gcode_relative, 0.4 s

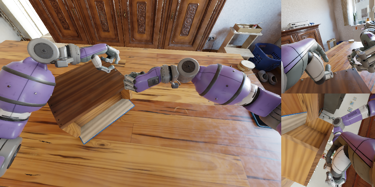R 475 -6 225, 69 68 -23, -70 71 0, 0, tips 18 39 106, 19 51 108, 7 43 71, -10 40 64. L 527 31 245, -6 -56 -83, -62 67 -41, 2, tips 17 -35 106, 18 -59 108, 6 -43 74, -10 -40 66. Base. Head -9 54. Camera 158 -12 546, 58 -9 -81, -16 -99 0

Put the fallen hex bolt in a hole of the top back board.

T1 G91 G1 X-1.2 Y-0.3 Z-2.6
